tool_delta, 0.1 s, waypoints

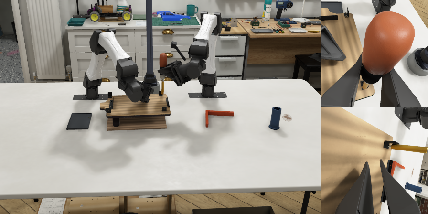R -63 719 1589, 62 58 53, 44 -82 38, 16. L 6 619 1638, -84 46 28, 31 -1 95, 29. Camera 835, 0 44 90, 100 0 0

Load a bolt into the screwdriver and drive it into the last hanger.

R499500499500499500501 L498499501499500499490
